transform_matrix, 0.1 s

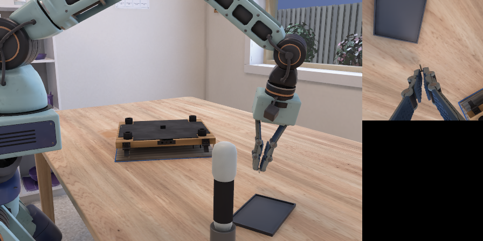R 539 -247 68, -1 25 -97, -80 57 16, 6. Base. Camera -43 -867 375, 48 84 -24, 87 -50 -1
matrix: -0.595 -0.803 -0.015 0.539 -0.779 0.573 0.255 -0.247 -0.196 0.163 -0.967 0.068; gripper: 0.006
base: 0.000 0.000 0.000

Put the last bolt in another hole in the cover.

matrix: -0.534 -0.845 -0.014 0.562 -0.780 0.487 0.393 -0.213 -0.325 0.221 -0.920 0.074; gripper: 0.000
